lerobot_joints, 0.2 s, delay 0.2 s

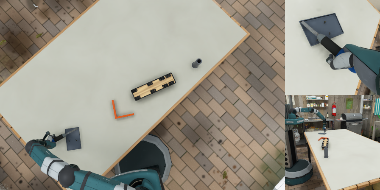R joints -58 81 48 51 -141, 437 538 23, 57 19 -80, -76 -27 -60, 0, tips 36 63 103, 19 35 71, 5 36 69. Torso joints 710. Base. Camera 432 -86 1386, 11 -3 -99, -22 -98 1
{"j1.pos": -57.8, "j2.pos": 80.6, "j3.pos": 48.4, "j4.pos": 51.4, "j5.pos": -141.3, "grip.pos": 0, "thumb_x.pos": 35.6, "thumb_y.pos": 62.7, "thumb_z.pos": 102.6, "index_x.pos": 19.3, "index_y.pos": 35.2, "index_z.pos": 71.1, "middle_x.pos": 5.1, "middle_y.pos": 36.0, "middle_z.pos": 69.4, "t1.pos": 710.3, "forward.pos": 0.0, "left.pos": 0.0, "turn_left.pos": 0.0}

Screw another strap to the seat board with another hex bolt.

{"j1.pos": -58.3, "j2.pos": 80.2, "j3.pos": 48.5, "j4.pos": 51.1, "j5.pos": -142.2, "grip.pos": 0, "thumb_x.pos": 34.2, "thumb_y.pos": 65.0, "thumb_z.pos": 101.3, "index_x.pos": 21.4, "index_y.pos": 45.1, "index_z.pos": 57.6, "middle_x.pos": 6.1, "middle_y.pos": 45.0, "middle_z.pos": 53.4, "t1.pos": 710.3, "forward.pos": 0.1, "left.pos": 0.0, "turn_left.pos": -0.1}
